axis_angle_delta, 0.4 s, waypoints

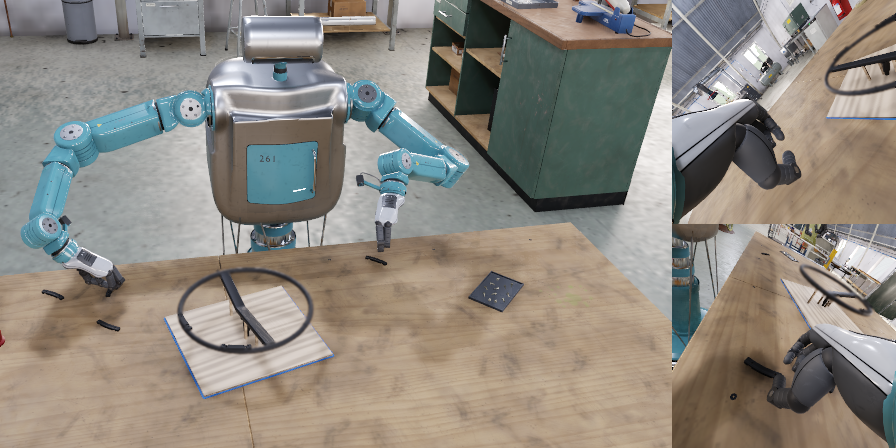R 376 -488 23, -23 11 -97, 45 89 -1, 11, tips 17 28 106, 17 66 107, 7 43 74. L 547 169 173, 24 -9 -97, -91 33 -26, 11, tips 18 -28 107, 17 -65 108, 6 -44 74. Base. Camera 1862 -316 1093, -82 23 -52, 24 97 5

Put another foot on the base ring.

right position: -3.1 1.6 -1.7; rotation: 0.63 0.37 -0.68 0.1; gripper: 1.1; thumb: 0.0 0.0 0.0; index: 0.0 0.0 0.0; middle: 0.0 0.0 0.0
left position: 0.0 0.0 0.0; thumb: 0.0 -0.1 0.0; index: 0.0 0.0 0.0; middle: 0.0 0.0 -0.1
